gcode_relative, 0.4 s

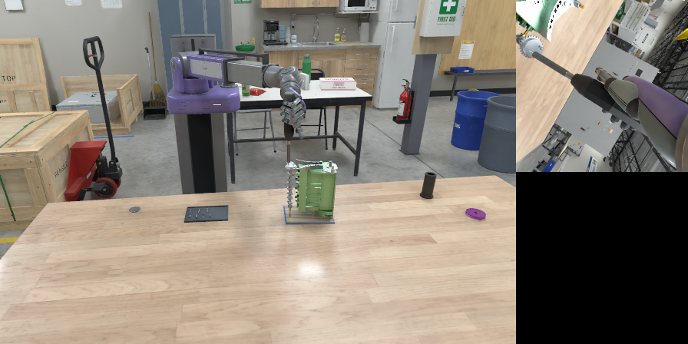R 819 314 345, 63 -71 -32, 71 69 -12, 0, tips 65 96 79, 21 42 87, 5 33 80, -11 30 75, -27 36 71. Base. Camera 1829 171 659, -91 7 -42, 8 100 -1

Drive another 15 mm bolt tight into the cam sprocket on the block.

G91 G1 X-2.6 Y0.8 Z-1.8 A-0.3 B-0.9 C0.0 S0.0
